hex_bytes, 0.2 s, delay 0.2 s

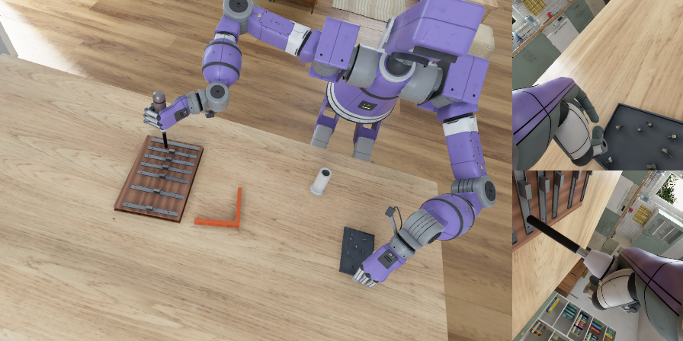R -238 718 697, -94 13 32, -31 9 -95, 0, tips 35 62 103, 19 36 70, 5 35 69, -9 32 64. L 412 880 302, -4 100 -3, 77 5 64, 1, tips 18 -35 106, 18 -59 108, 6 -44 74, -10 -40 66. Base. Camera 902, 11 81 58, 99 -13 0

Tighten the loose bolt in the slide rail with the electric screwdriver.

88C8237207E47F07F8FFF800800800800800800800800800800800800800800800800800800FD4800800800800800800800800800800800800800800800
